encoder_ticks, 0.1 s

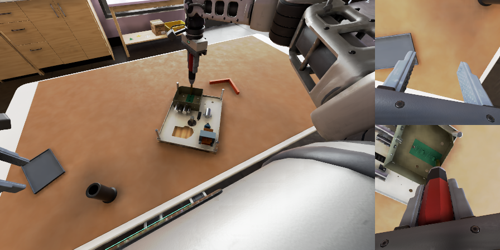R joints 97 33 -104 56 -78 84 -74, 583 -279 939, 0 2 -100, 100 9 1, 31. L joints 78 74 -78 122 -92 92 -37, 358 300 932, 0 -1 -100, -100 -9 0, 60. Torso joints 391. Base. Head -25 54. Camera 105 -31 1254, 53 -25 -81, -42 -91 0
3150,2426,863,2682,1156,3005,1207,31,2938,2886,1166,3439,1002,3100,1629,60,391,0,0,2048,1763,2663

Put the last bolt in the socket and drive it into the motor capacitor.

3154,2425,864,2679,1157,3012,1205,0,2939,2885,1166,3439,1002,3100,1629,60,390,0,0,2048,1764,2663
